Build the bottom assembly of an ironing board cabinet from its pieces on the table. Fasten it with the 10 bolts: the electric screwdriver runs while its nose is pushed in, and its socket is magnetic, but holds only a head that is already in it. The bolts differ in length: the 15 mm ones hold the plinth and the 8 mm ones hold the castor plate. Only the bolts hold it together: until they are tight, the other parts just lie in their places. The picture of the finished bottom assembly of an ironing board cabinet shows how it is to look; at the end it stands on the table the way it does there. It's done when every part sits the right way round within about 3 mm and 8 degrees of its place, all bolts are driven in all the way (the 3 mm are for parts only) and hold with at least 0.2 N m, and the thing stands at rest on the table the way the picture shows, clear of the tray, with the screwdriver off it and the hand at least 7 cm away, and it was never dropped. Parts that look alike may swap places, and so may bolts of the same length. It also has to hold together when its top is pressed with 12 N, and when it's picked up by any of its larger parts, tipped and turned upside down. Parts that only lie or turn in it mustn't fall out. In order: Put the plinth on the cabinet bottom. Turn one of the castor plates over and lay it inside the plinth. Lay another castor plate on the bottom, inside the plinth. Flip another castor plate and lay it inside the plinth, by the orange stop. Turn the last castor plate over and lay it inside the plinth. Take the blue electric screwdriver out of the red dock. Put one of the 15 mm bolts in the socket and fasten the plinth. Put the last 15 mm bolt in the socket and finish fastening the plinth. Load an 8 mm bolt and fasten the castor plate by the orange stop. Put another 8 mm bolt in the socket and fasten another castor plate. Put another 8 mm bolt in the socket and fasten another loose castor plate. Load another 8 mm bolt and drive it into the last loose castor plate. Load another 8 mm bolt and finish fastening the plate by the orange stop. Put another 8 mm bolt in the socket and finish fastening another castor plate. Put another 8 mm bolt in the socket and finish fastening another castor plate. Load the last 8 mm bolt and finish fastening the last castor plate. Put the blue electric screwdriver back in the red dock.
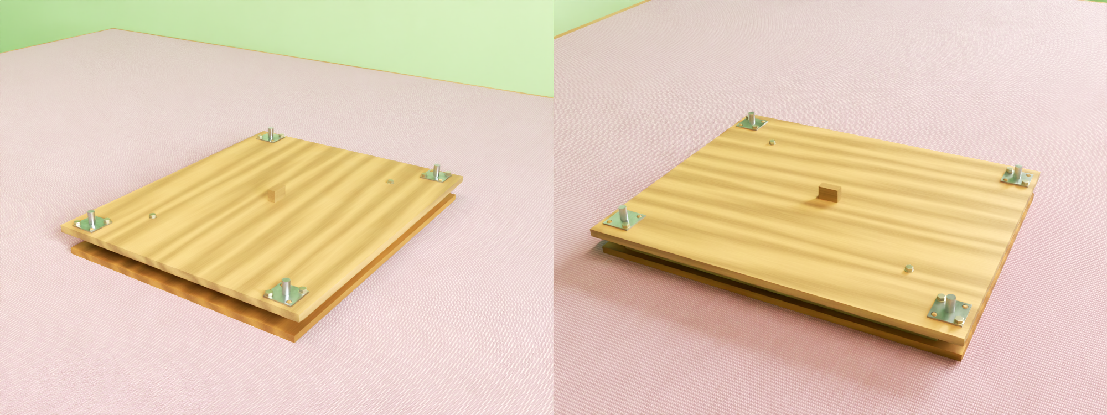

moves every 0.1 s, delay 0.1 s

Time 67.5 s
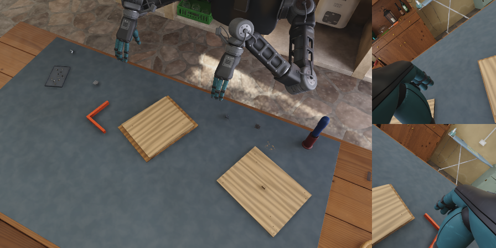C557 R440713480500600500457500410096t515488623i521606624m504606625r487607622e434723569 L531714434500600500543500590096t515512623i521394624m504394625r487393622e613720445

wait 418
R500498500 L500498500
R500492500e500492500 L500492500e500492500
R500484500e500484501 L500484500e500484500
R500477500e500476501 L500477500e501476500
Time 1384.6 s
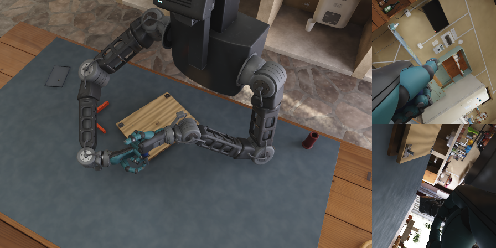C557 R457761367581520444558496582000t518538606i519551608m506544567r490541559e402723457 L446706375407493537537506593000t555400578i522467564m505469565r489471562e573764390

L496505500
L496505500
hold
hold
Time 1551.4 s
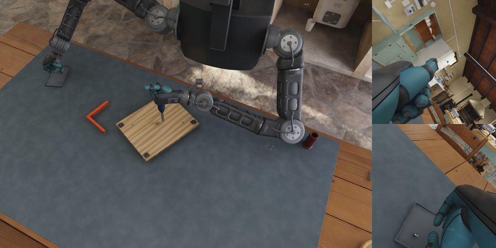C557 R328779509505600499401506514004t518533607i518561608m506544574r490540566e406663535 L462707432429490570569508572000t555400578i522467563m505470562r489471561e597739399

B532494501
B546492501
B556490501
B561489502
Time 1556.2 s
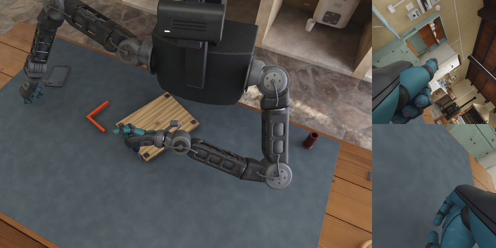C557 R310784471491596527431514429004t518533607i518561608m506544574r490540566e383662486 L441706386428491569569508572000t555400578i522467564m505470562r489471561e576739353

R506505510509469498500
R507505511509469498500
R508504511509469497500
R508503511509469497500
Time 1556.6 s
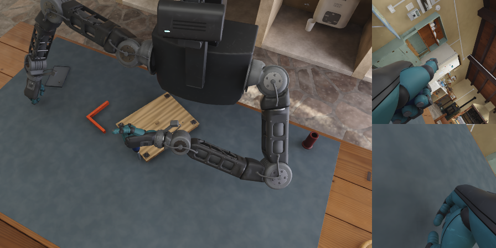C557 R313786476480592533469526408004t518533607i518561608m506544574r490540566e381663484 L440706386428491569569508572000t555400578i522467564m505470562r489471561e576739353

R508503511508469497500
R508502513508469496500
R508502513507469496500
R507502512507469495500
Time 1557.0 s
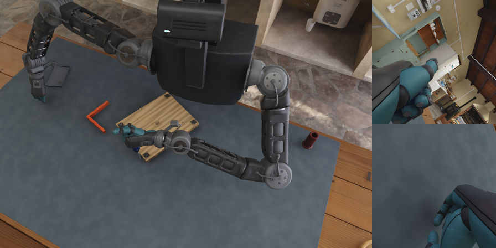C557 R316787481470590532513537408004t518533607i518561608m506544574r490540566e380664482 L440706386428491569569508572000t555400578i522467564m505470562r489471561e576739353

R507501512507469495500
R507501512507469494500
R507500512506469494500
R506500512505469493500
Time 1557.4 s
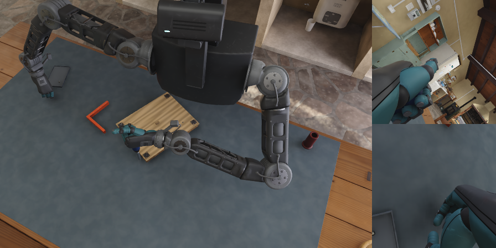C557 R319788486463590525554542427004t518533607i518561608m506544574r490540566e378666480 L440706386428491569569508572000t555400578i522467564m505470562r489471561e576739353

R506501513505469493500
R507501513505469492500
R507500514505469491500
R506500514505470490500
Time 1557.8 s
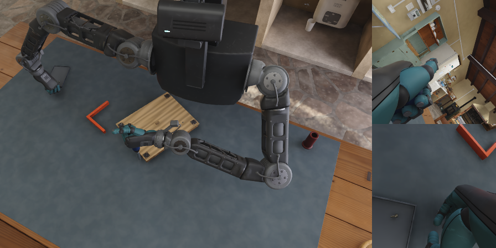C557 R322788491464592514584539462004t518533607i518561608m506544574r490540566e376669478 L440706386428491569569508572000t555400578i522467564m505470562r489471561e576739353

R505501513504470490500
R505501513503470489500
R505501513503470489500
R505501513503470488500
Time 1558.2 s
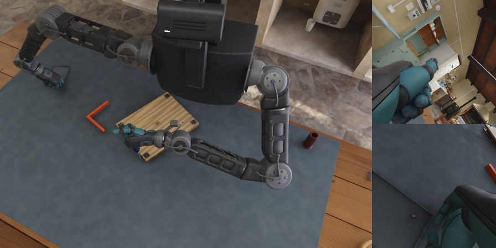C557 R325788496474597505597526504004t518533607i518561608m506544574r490540566e374673475 L440706386428491569569508572000t555400578i522467564m505470562r489471561e576739354

R505501513503471487500
R505500513503471486500
R504500512503472485500
R504500510503478488500
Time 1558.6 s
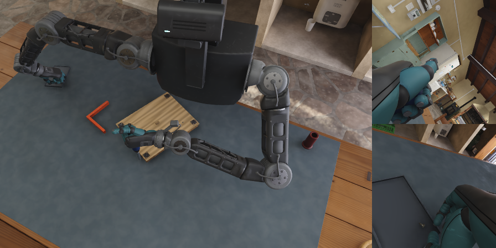C557 R327788501492600500589507546004t518533607i518561608m506544574r490540566e373677472 L440706386428491569569508572000t555400578i522467564m505470562r489471561e576739354

R503501506502485491500
R502501503501492495500
hold
R499499501500499500500
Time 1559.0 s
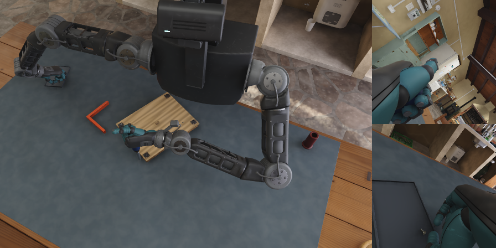C557 R329789504503600502578496562004t518533607i518561608m506544574r490540566e372680471 L440706386428491569569508572000t555400578i522467564m505470562r489471561e576739354

R499500500
hold
hold
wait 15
R500501501500501500500
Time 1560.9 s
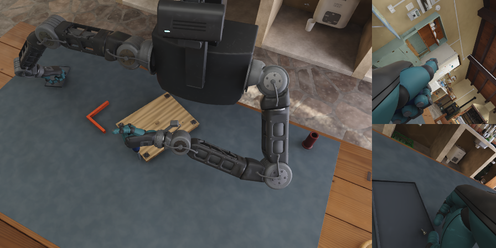C557 R329789504503600502578496562004t518533607i518561608m506544574r490540566e372680471 L440706386428491569569508572000t555400578i522467564m505470562r489471561e576739353

R498505504500503500500
R497510506500504501500
R497512505500503501500
R498509502
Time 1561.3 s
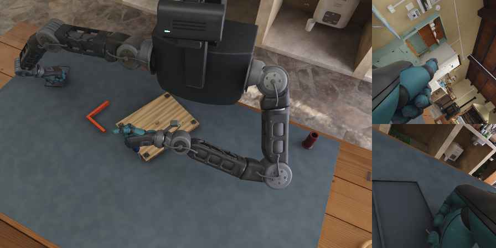C557 R328791506503600502581497559004t518533607i518561608m506544574r490540566e372684469 L440706386428491569569508572000t555400578i522467564m505470562r489471561e576739353

R499505501
hold
hold
hold
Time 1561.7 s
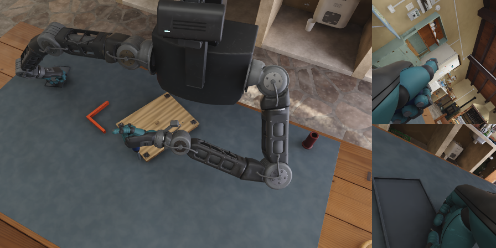C557 R328793506503600502581497559004t518533607i518561608m506544574r490540566e372687468 L440706386428491569569508572000t555400578i522467564m505470562r489471561e576739353

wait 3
R499501499
hold
R500501500
R500501500
R500502500
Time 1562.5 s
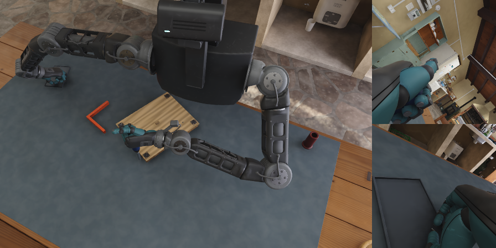C557 R327794506503600502581497559004t518533607i518561608m506544574r490540566e372688468 L440706386428491569569508572000t555400578i522467564m505470562r489471561e576739354

hold
Rt500501500i500499500
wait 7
R501501500501500498500t499499500
R500501500503500494500
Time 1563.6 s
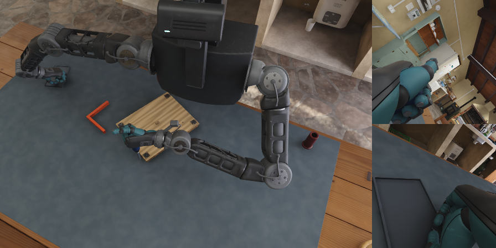C557 R327794506503600502581496559003t518534606i518560608m506544574r490540566e372688468 L440706386428491569569508572000t555400578i522467564m505470562r489471561e576739354

R500501499503500494500
R500501499502500497500
Rt501499501
hold
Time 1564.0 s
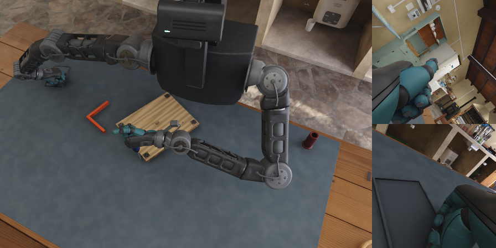C557 R328794506509599506581489558003t517534606i518560608m506544574r490540566e372693466 L440706386428491569569508572000t555400578i522467564m505470562r489471561e576739353

hold
R501501499
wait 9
Rt501499502
hold
hold
hold
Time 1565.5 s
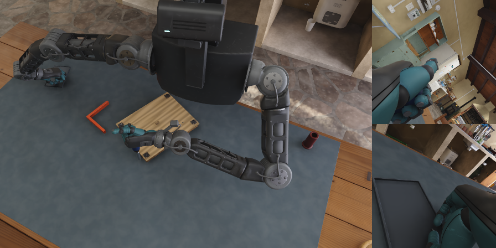C557 R328793506509599506581490558002t518534607i518560608m506544574r490540566e372693466 L440706386428491569569508572000t555400578i522467564m505470562r489471561e576739354

hold
R501501500
Rt500503500i500495500
Rt500504500i501495500
Ri501495500
R500500500t500502500i501495500
Rt500501500i500495500
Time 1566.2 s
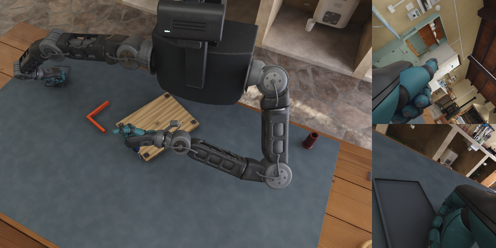C557 R328793506509599506581490558000t518538606i519555608m506544574r490540566e372693466 L440706386428491569569508572000t555400578i522467564m505470562r489471561e576739353

Rt500502500
R500501499t500500499i500497499
Rt500502499i501496498m500500497r500500497
L500500500
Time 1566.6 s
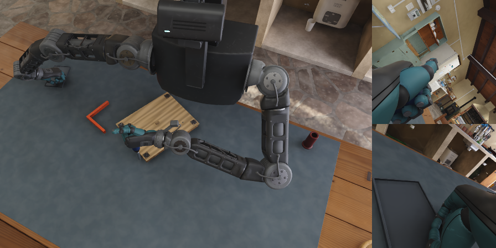C557 R328793506509599506581489558000t518539606i519552608m506543574r490540566e372693466 L440706386428491569569508572000t555400578i522467564m505470562r489471561e576739353

Rt500503499m500500497r500500497
R500501500m500500497r500500497
Rm500500497
Rm500500497r500501498
hold
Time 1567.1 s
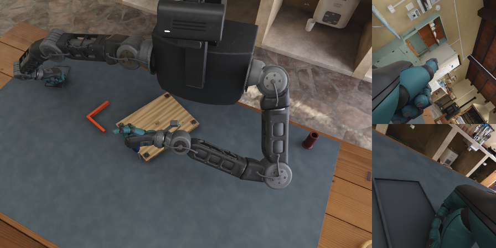C557 R328794506509599506581489558000t518538606i520551608m506544569r490540561e372693466 L440706386428491569569508572000t555400578i522467564m505470562r489471561e576739354

hold
hold
hold
R500500500
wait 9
R500499499
R500497499
R500494500
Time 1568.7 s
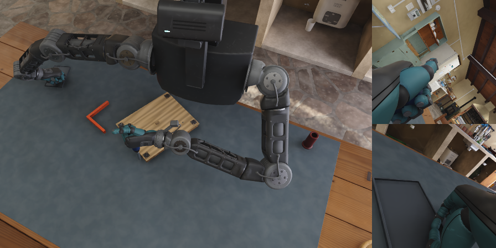C557 R328793506509599506581489558000t518538606i520551608m506544567r490541560e372693466 L440706386428491569569508572000t555400578i522467564m505470562r489471561e576739354

R501491501t501503499
R501489501
R501487500
R500489499
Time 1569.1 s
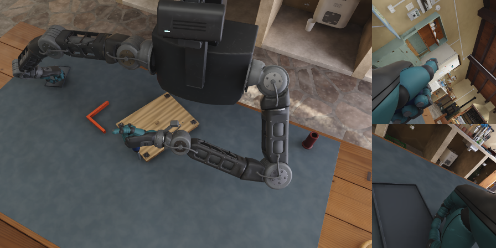C557 R328790506509599506581489558000t518538607i520551608m506544567r490541560e372689468 L440706386428491569569508572000t555400578i522467564m505470562r489471561e576739354

R500494499
hold
hold
hold
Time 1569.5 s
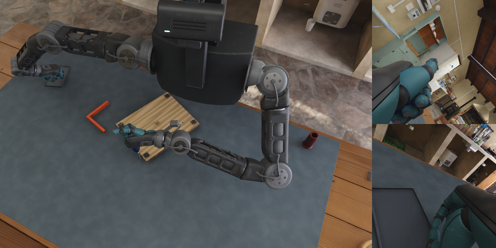C557 R328787506509599506581489558000t518538607i519551608m506544567r490541560e372686469 L440706386428491569569508572000t555400578i522467564m505470562r489471561e576739354

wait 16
Ri500497498
hold
hold
Rt501503498
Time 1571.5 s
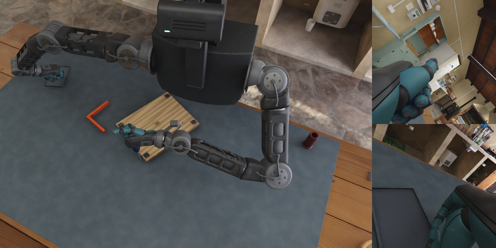C557 R328787506509599506581489558000t518538607i519551608m506544567r490541560e372686469 L440706386428491569569508572000t555400578i522467564m505470562r489471561e576739354

R502500497499500499500
R507499489497501496500
R514499479495502493500
R521500470492502490500
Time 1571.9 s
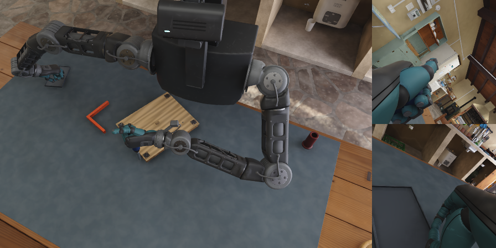C557 R330787504511599504581488558000t518538606i519551608m506544567r490541560e372685469 L440706386428491569569508572000t555400578i522467564m505470562r489471561e576739354

R527499465491502488500
R529498461490501487500
R530497460490500487500
R530496459491500487500
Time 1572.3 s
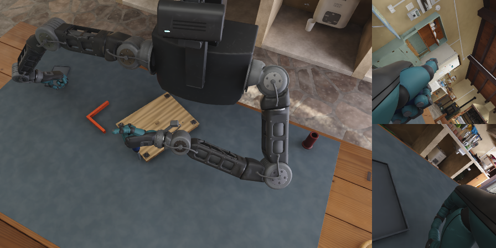C557 R340787490526596492580483558000t518538606i519551608m506544567r490541560e372682470 L440706386428491569569508572000t555400578i522467564m505470562r489471561e576739354

R531497459491500488500
R531499459491499488500
R532500460491498488500
R532500459492497489500
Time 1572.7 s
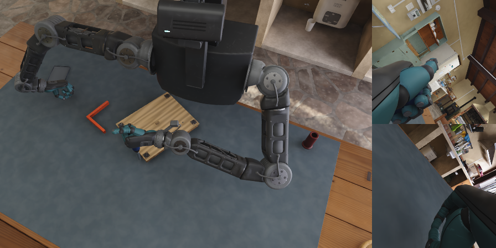C557 R353785472542588480576477561000t518538606i519551608m506544567r490541560e372679470 L440706386428491569569508572000t555400578i522467564m505470562r489471561e576739354

R532499458492497490500t500503498
R533498457492497490500
R534498458492497490500
R533498459493496490500
